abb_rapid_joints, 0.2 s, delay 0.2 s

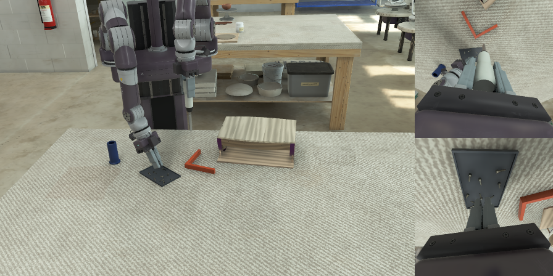R joints -7 46 57 79 -36 -25 -1, 413 -91 52, 29 29 -91, -69 72 1, 7. L joints -21 18 21 97 0 43 -54, 428 49 342, 0 0 -100, 97 26 0, 35. Torso joints 824. Base. Camera 1728 -163 841, -87 18 -46, 23 97 -4
T_ROB_R: MoveAbsJ [-6.7,46.0,56.9,78.7,-35.7,-25.3,-1.1], vmax, fine, tool0;
T_ROB_R: g_MoveTo 6.9;
T_ROB_L: MoveAbsJ [-20.9,18.4,21.1,96.8,0.0,43.4,-54.2], vmax, fine, tool0;
T_ROB_L: g_MoveTo 34.6;
Set_torso [823.9];
Set_base [0.0,0.0,0.0];

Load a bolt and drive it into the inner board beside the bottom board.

T_ROB_R: MoveAbsJ [-7.2,47.2,57.4,76.9,-33.6,-24.5,-2.6], vmax, fine, tool0;
T_ROB_R: g_MoveTo 8.4;
T_ROB_L: MoveAbsJ [-20.9,18.3,21.1,96.8,0.0,43.4,-54.2], vmax, fine, tool0;
T_ROB_L: g_MoveTo 24.6;
